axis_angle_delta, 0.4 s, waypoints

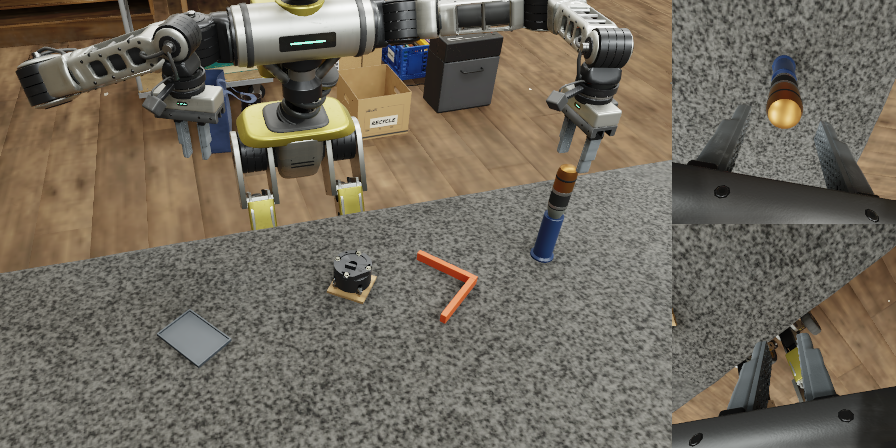R 313 -252 267, 0 0 -100, -42 -91 0, 24. L 469 421 250, 0 0 -100, -100 3 0, 58. Base. Camera 1242 -236 842, -74 20 -64, 25 97 1

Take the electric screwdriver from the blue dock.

right position: 0.0 0.0 0.0
left position: -0.1 -0.1 -8.5; gripper: 5.5
base: 0.0 0.0 0.0
